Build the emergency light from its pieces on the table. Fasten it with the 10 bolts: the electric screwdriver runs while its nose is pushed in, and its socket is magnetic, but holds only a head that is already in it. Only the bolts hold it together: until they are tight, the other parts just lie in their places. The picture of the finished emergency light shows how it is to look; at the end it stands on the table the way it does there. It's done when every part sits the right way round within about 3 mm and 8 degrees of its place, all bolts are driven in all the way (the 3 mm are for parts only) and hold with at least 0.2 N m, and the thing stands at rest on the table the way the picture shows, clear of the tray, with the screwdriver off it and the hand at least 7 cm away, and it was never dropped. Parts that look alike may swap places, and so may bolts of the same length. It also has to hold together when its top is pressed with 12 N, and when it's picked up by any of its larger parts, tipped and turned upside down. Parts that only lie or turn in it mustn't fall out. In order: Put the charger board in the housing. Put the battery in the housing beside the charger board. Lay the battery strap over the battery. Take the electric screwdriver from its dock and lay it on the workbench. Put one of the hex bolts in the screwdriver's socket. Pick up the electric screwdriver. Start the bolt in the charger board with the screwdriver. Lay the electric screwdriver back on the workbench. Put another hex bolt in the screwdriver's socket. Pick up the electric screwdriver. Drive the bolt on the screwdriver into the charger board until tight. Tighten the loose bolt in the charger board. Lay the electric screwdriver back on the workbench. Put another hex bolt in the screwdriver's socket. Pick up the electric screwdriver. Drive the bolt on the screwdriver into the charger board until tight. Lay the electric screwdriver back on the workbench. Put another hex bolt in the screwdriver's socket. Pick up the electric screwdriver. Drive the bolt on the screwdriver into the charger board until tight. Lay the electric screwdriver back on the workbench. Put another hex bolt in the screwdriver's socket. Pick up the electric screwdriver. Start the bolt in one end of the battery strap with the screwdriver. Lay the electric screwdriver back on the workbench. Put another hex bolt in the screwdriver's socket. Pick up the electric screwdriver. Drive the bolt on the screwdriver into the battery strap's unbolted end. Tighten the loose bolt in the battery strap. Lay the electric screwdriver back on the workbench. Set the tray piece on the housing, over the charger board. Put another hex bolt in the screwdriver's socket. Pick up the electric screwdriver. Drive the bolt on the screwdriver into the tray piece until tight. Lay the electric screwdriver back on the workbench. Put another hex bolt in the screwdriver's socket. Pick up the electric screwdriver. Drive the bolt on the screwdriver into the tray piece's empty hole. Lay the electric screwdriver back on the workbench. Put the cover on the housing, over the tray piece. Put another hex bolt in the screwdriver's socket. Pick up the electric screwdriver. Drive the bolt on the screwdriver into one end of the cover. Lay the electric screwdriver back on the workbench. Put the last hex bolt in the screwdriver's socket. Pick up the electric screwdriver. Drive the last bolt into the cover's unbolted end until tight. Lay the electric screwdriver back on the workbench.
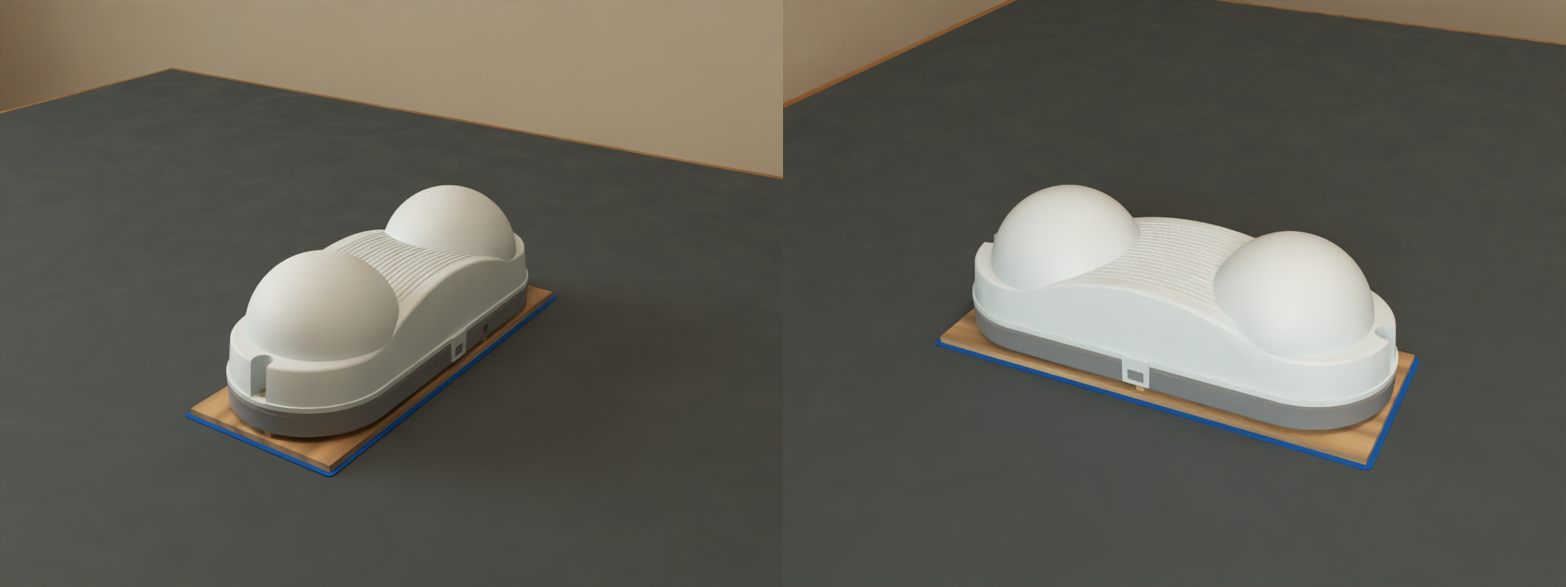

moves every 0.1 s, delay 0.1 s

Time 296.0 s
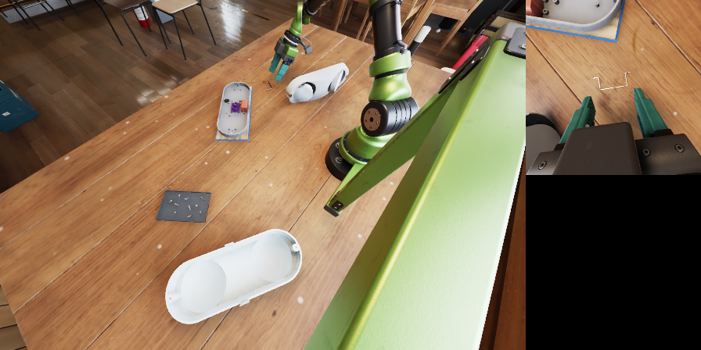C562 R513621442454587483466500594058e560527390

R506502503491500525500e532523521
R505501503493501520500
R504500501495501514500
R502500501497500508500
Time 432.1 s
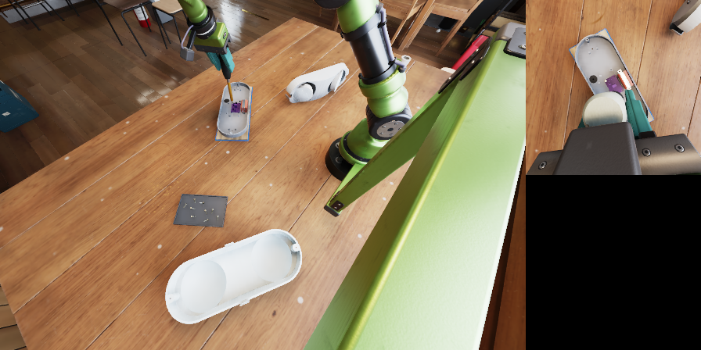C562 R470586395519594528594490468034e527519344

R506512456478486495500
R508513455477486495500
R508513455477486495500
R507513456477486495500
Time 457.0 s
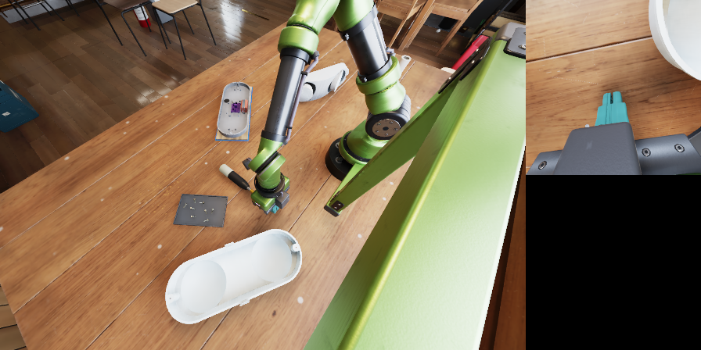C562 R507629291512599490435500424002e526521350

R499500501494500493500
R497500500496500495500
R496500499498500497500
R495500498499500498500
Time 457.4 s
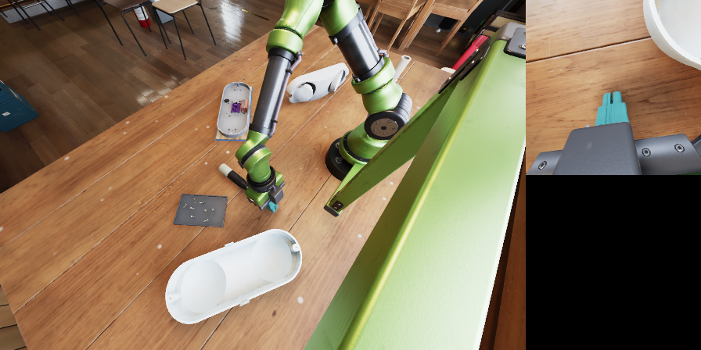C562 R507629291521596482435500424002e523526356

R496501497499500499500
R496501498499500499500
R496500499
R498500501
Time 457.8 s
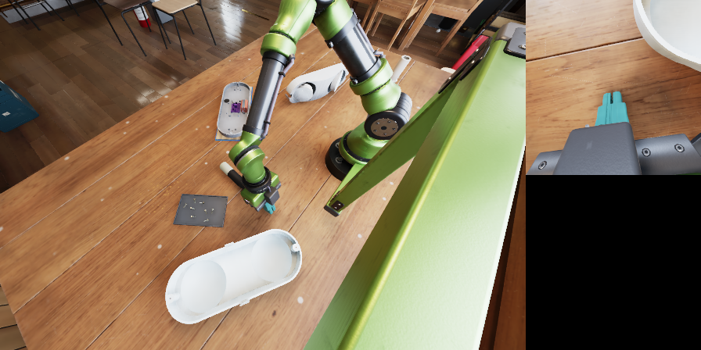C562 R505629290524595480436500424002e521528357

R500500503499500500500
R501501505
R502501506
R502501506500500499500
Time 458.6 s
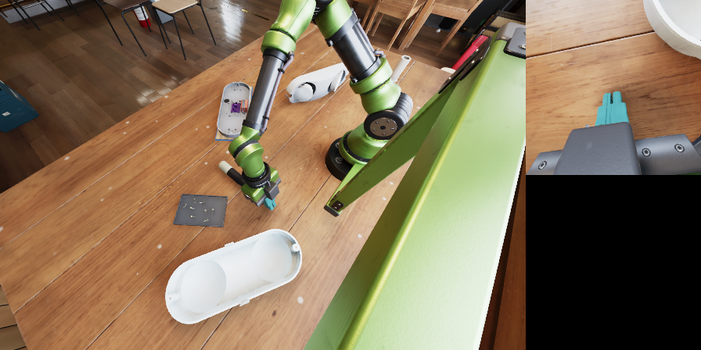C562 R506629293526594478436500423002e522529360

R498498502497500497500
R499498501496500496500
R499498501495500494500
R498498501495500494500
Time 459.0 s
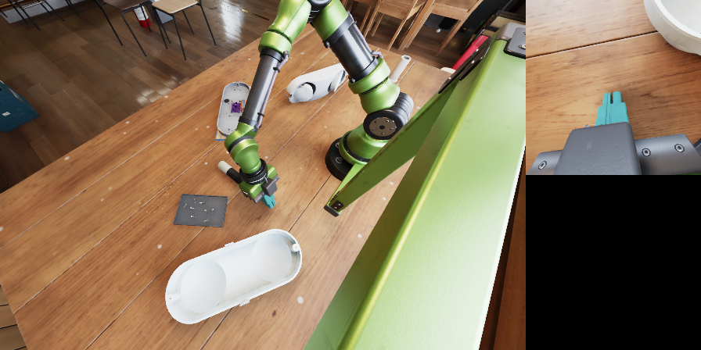C562 R506628294531591474436500423002e521532364

R498499501496500496500
R499499500498500497500
R501498499
R502498498500500499500
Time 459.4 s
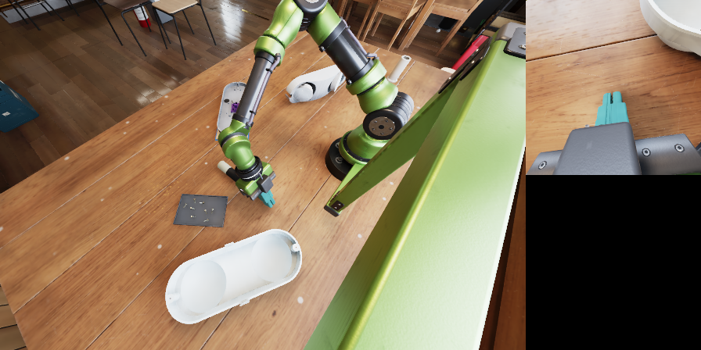C562 R505628294538587468436500423002e520536367

R503498497499500499500
hold
hold
hold
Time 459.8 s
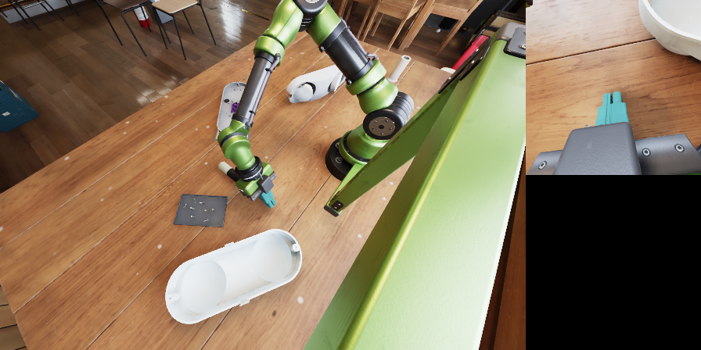C562 R506627293538586468436500423002e520536367

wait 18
R500500500500500500518
hold
hold
hold
hold
hold
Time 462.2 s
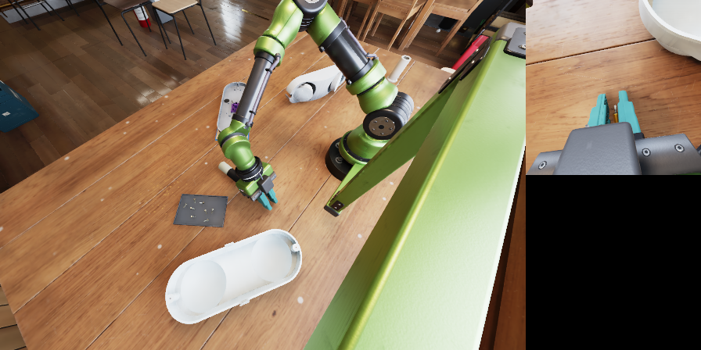C562 R506627293539586468436500423020e520536367

hold
hold
hold
hold
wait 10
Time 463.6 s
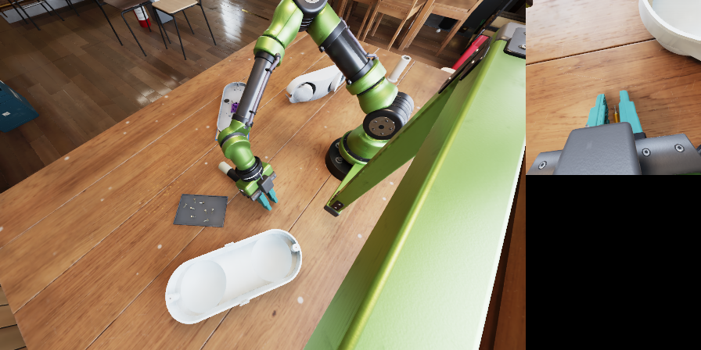C562 R506627293538586468436500423020e520536367

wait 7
R500499500
R499495502
R496490504
R493485506500501499500
R492482507501503497500
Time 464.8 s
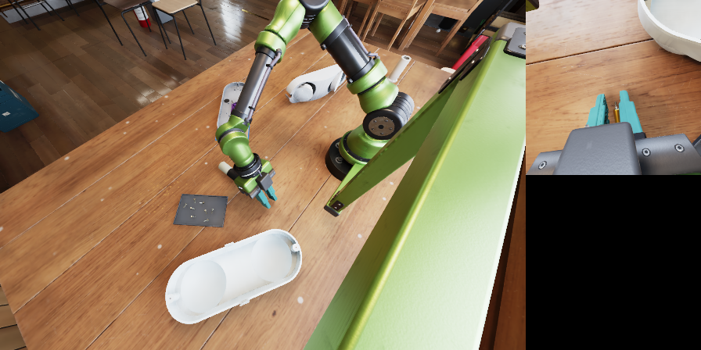C562 R505624295539586468435500424020e521535368

R491481508504507495500
R491481509506512492500
R491484509509518488500
R491487509511522485530
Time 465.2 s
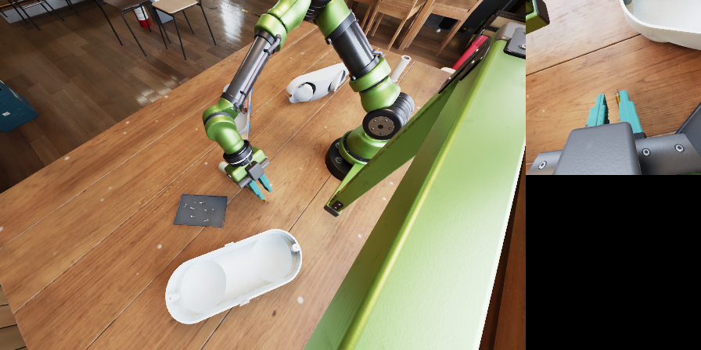C562 R501616298542585468426512434020e524532368

R491489508512523483500
R491491507513523483500
R491493507514523483500
R491494508514524482500
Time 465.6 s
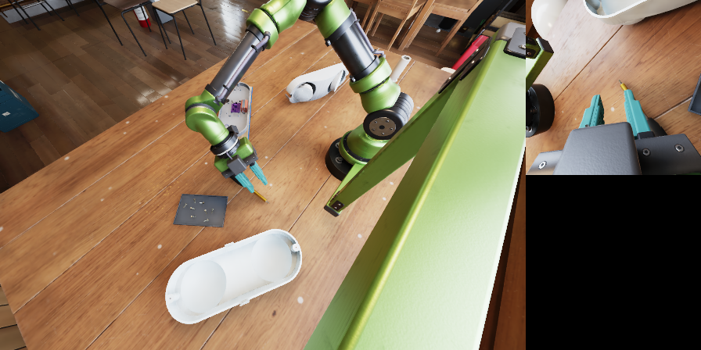C562 R497611302552579467415542469039e523530364

R491496509515524482500
R491497509515523483500
R491497508515522483500
R490498508516522482500
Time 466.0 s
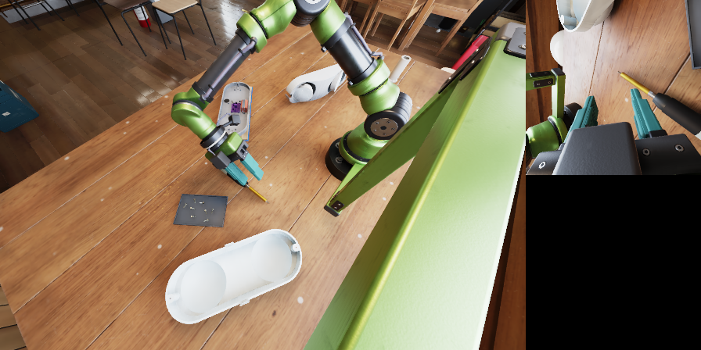C562 R492609306560571463427567511050e520532360

R490499508517522482500
R491500508517521482500
R491501509516521483500
R490502509517521483500
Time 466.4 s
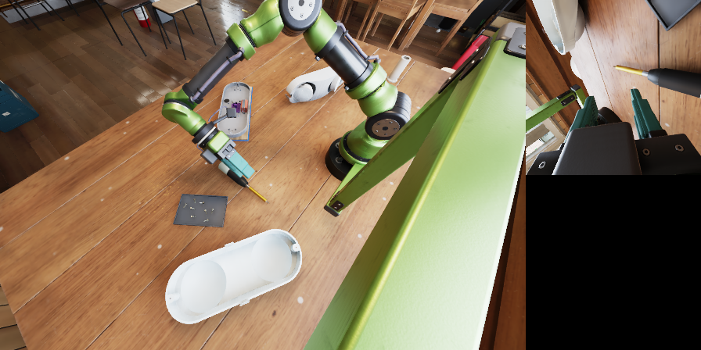C562 R488608310566563460458576550050e515535357

R489504508517521482500
R490505508517521482500
R490507508518520482500
R489508508518520482500
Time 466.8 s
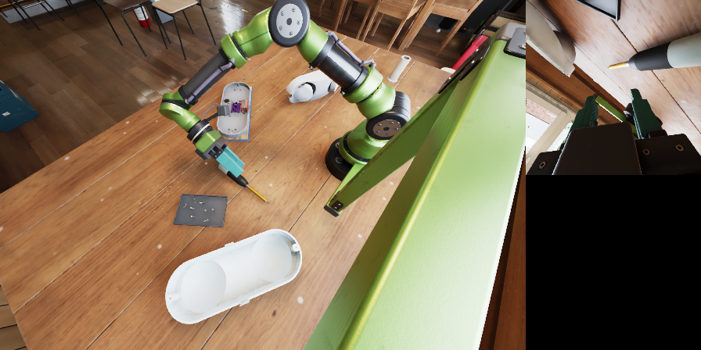C562 R483610313568556454499564577050e512540355

R489509508518520482500
R489510508518519482500
R489511508518519482500
R490513509518518482500
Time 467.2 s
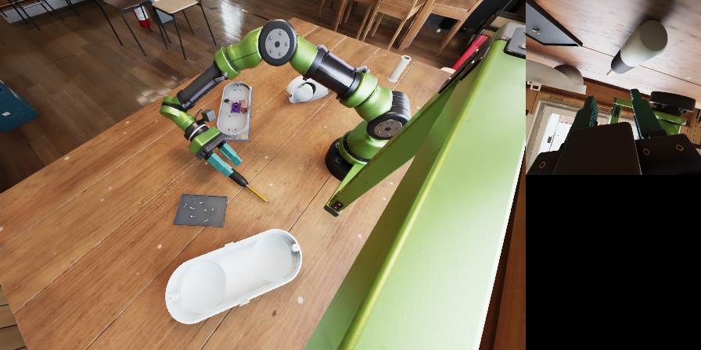C562 R478614317569551448538536585050e507547353

R491514508516516484500
R492514506513513487500
R494511505509510491500
R496507503506506495500
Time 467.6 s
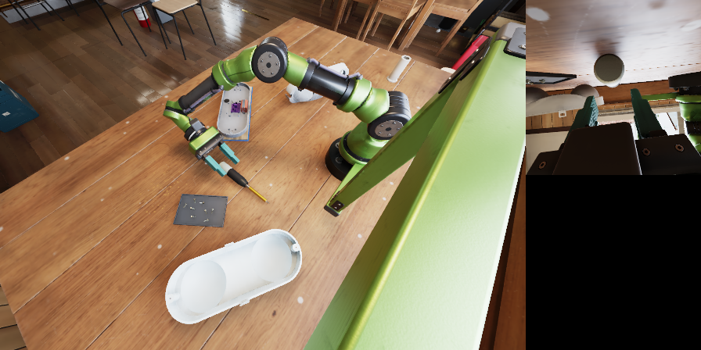C562 R475620320568547443562505578050e504555351

hold
hold
R500500500500500500500
hold
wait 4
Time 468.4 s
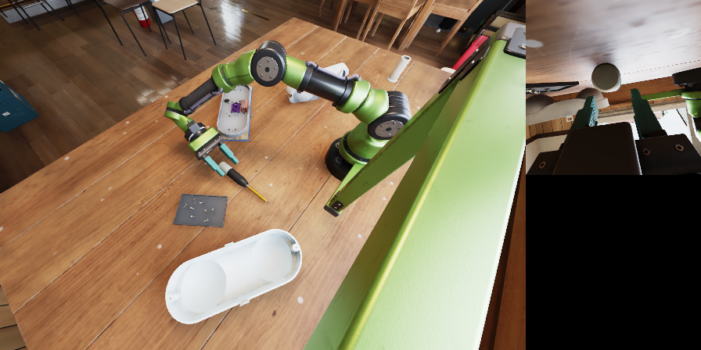C562 R474621321567547443565500576050e503557351

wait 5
R501502499
R504506497
R507509495
R510512492
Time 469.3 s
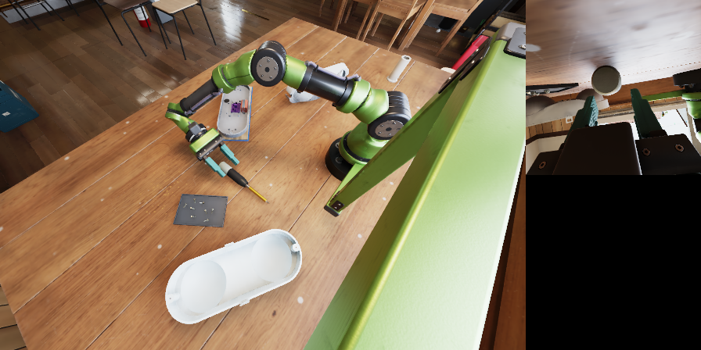C562 R475623320567547443565500576050e503557351

R511513491
R510511492
R508507494
R505504495
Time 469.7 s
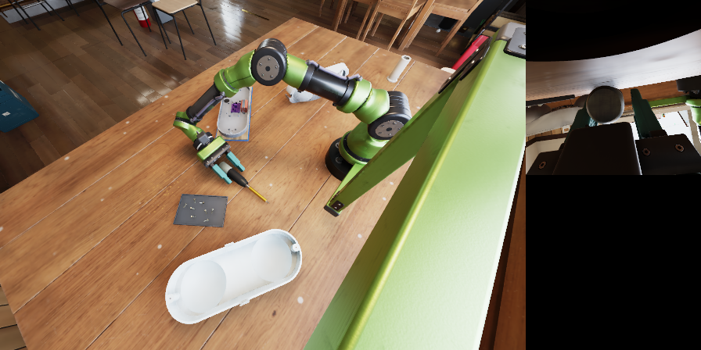C562 R479628317567547443565500576050e504555350

R503503497
hold
hold
R501500500500500500460
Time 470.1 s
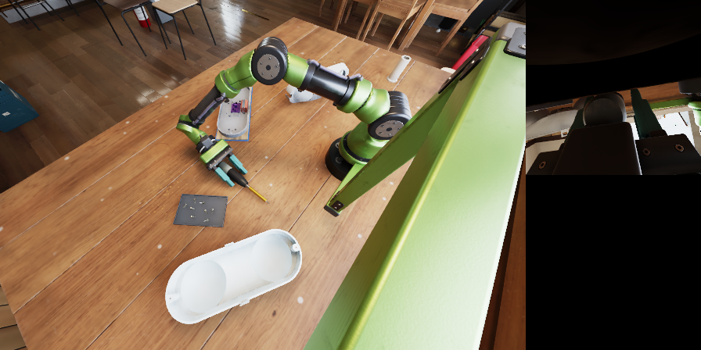C562 R481629315567547443565500576050e504554349

R501500500500500500460
R500500500500500500460
hold
R500500500500500500460
hold
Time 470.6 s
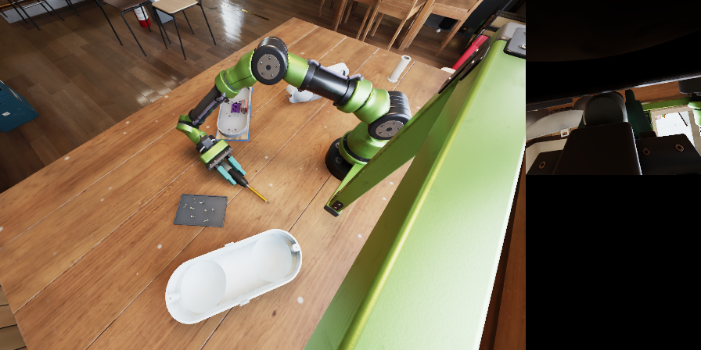C562 R481629315567547443565500576034e504554349

hold
hold
hold
hold
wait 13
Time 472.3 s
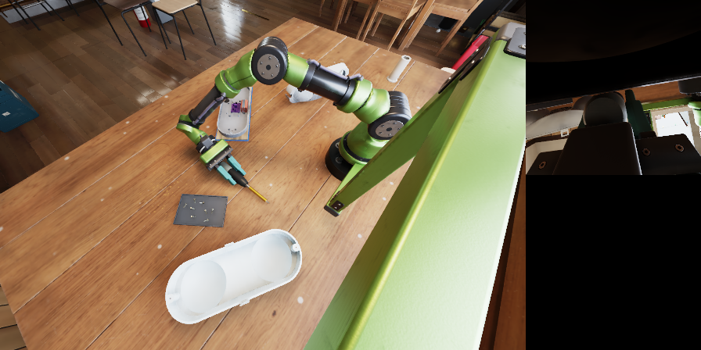C562 R481629315567547442565500576034e504554349

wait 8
R500498500
R500494500
R500486500
R499479501500500501500
R499475505503501502500
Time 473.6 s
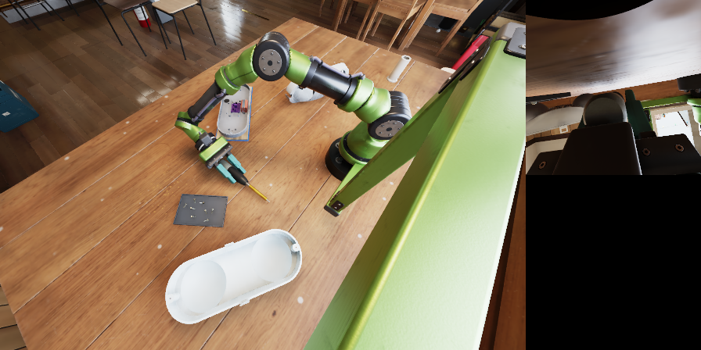C562 R481625316567548443565500576034e505552349

R499473510505502503500
R497473517509503506500
R496473523513504509500
R496474528515505510500
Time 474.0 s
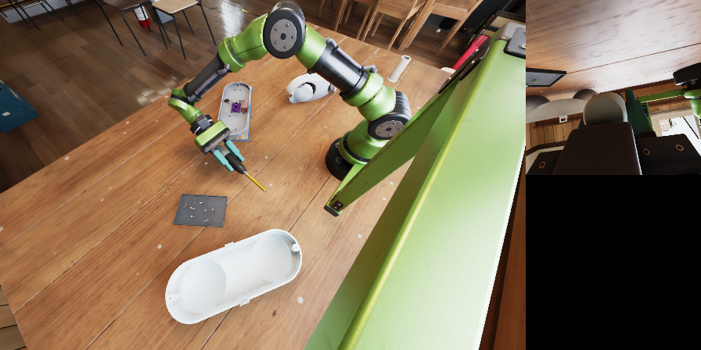C562 R480614321560559446568497573034e510541349

R497475533517505511500
R497477534518505512500
R497479533518505513500
R497481535518506513500
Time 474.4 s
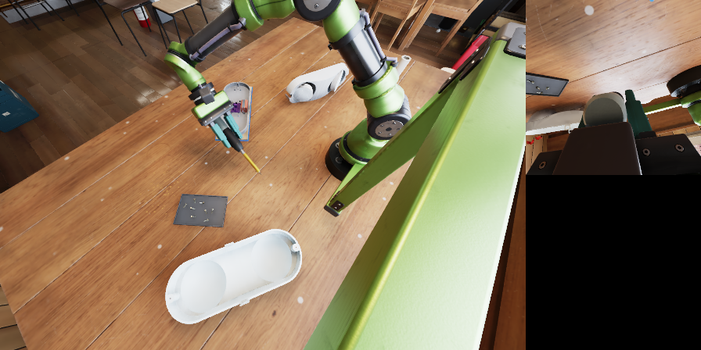C562 R478603336543581461575492566034e521525347

R496481537519506512500
R496482538519505512500
R497484538518505513500
R497487537518506513500
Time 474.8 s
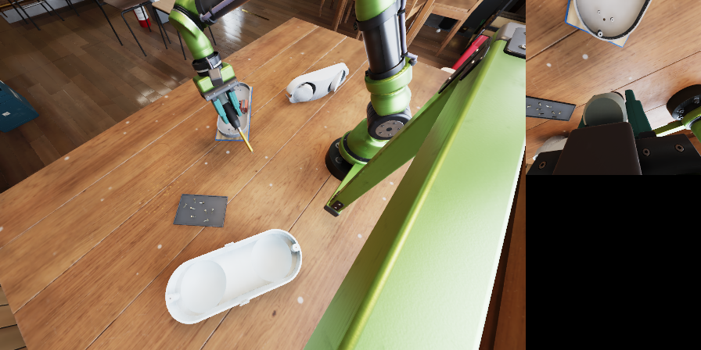C562 R477595352523596484582490556034e533514344

R496489536518506513500
R496490536519506512500
R497491536519506512500
R496494535518505513500
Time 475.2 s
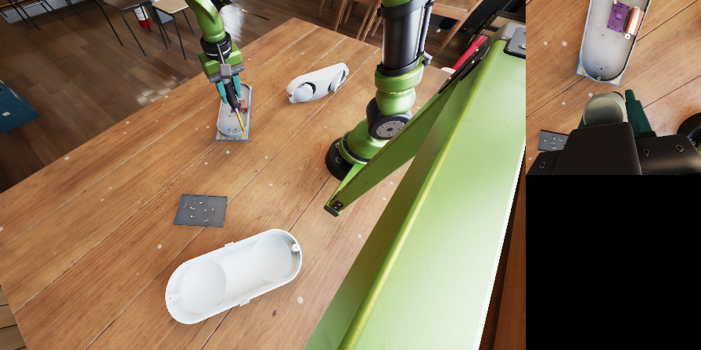C562 R475591369504599511589492545034e543508341

R496496535517505512500
R497497531516505511500
R498498526514504510500
R499500519510503507500
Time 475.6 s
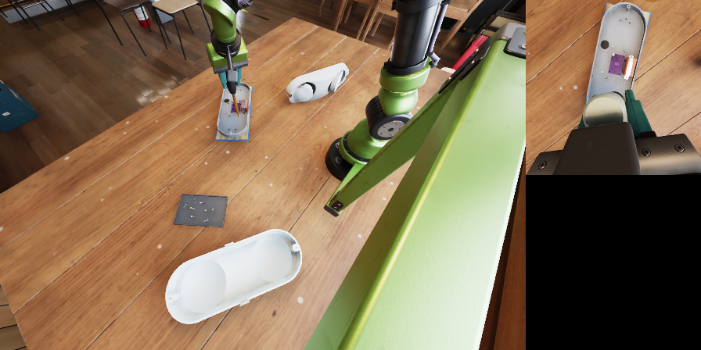C562 R474589383488592536593498536034e548506339

R499502513506502504500
R499501507503501502500
R500500502
hold
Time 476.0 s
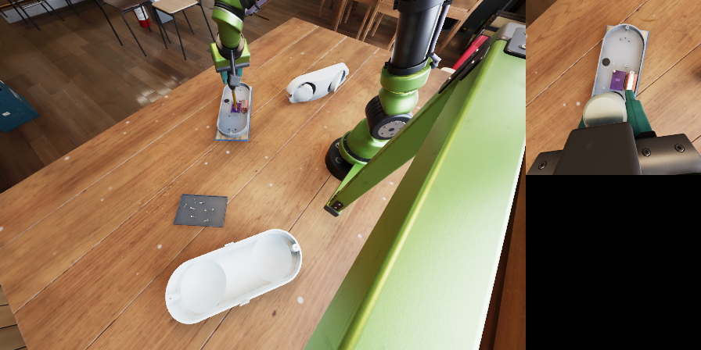C562 R474590388484588544594501534034e549506338

hold
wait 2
R500499500501500500500
hold
hold
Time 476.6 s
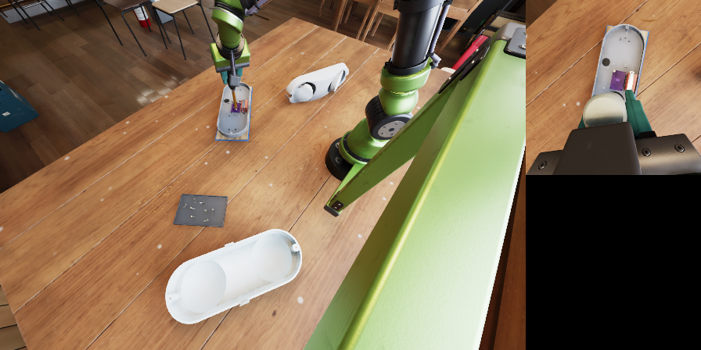C562 R474590388484588544594500534034e549506338

hold
hold
hold
hold
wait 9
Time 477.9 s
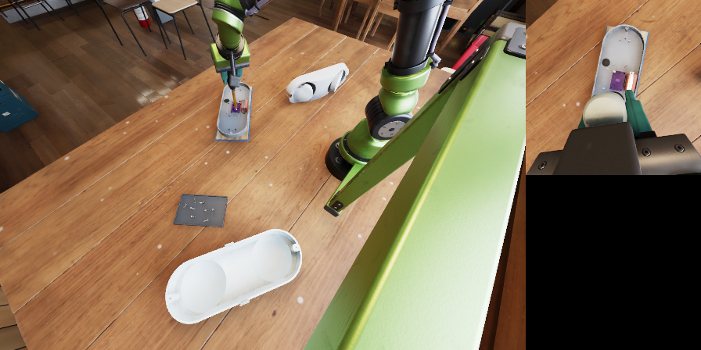C562 R474590388484588544594500534034e549506338

hold
hold
hold
hold
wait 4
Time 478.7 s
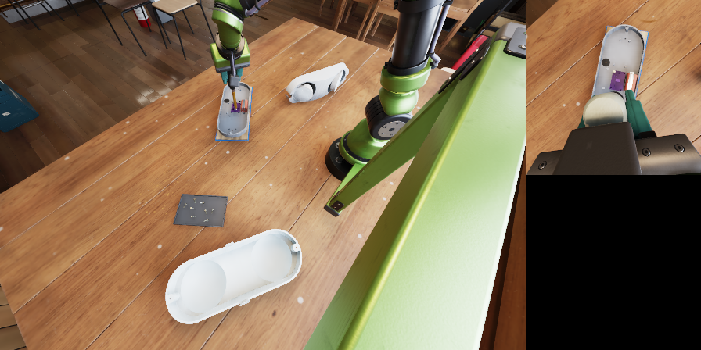C562 R474590388484588544594500534034e549506338

hold
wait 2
R501500502
R502501506
R502501509
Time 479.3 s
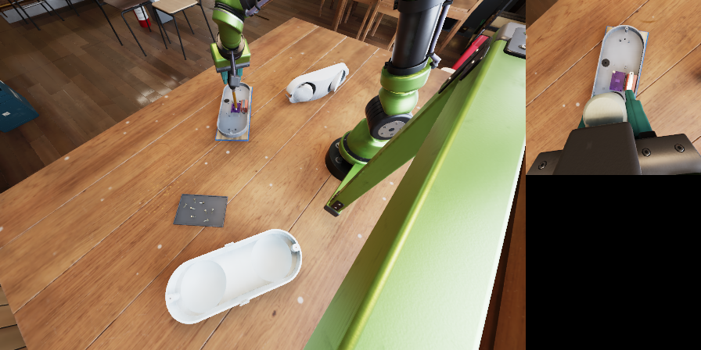C562 R474590389484588544594500534034e549506338

R503502510
R503506508
R502510505
R501509503
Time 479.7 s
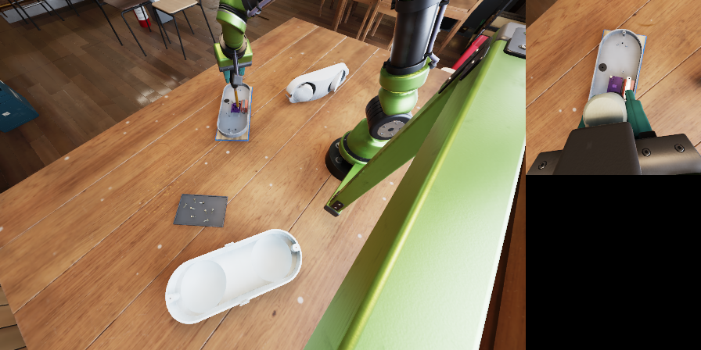C562 R475592393484588544594500534034e548506339

R500507501
R500504500
hold
hold
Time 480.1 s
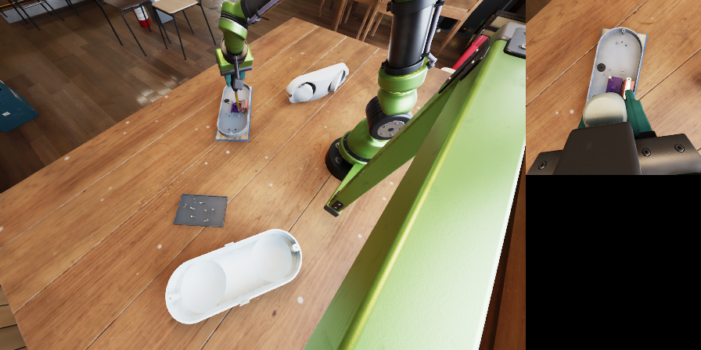C562 R475595393484588544594500534034e546507340

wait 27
R500500499
R500501499
R500501499
R500501499
R500502499
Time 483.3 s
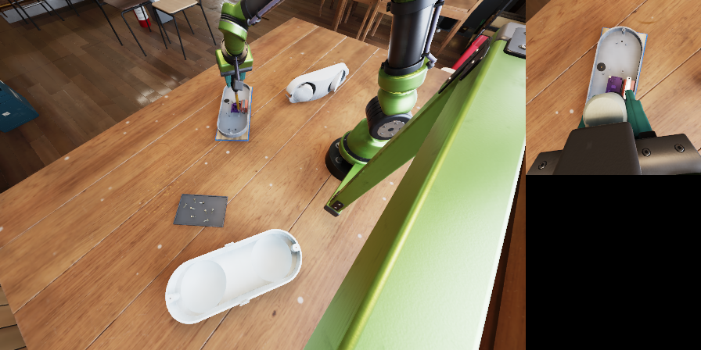C562 R475596393484588544594500534034e546507340

R500502500
R500502500
R500502500
R500502500
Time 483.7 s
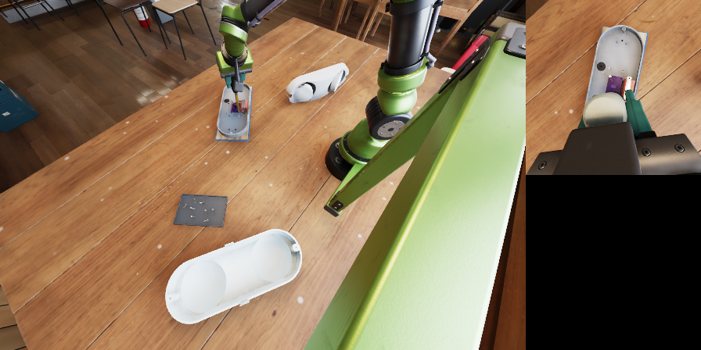C562 R475597393484588544594500534034e546507340

R500501500
hold
R500500500
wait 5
R500501499
hold
